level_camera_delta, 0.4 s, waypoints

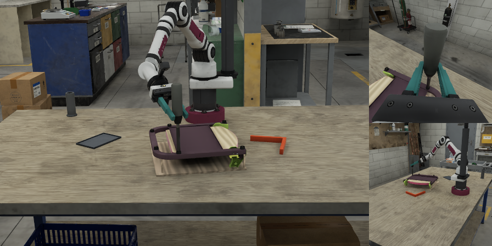R -31 439 1503, 41 41 -81, -89 0 -45, 34. Camera 635, -1 29 96, 100 3 0

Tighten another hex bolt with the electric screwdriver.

R501500501500500500466
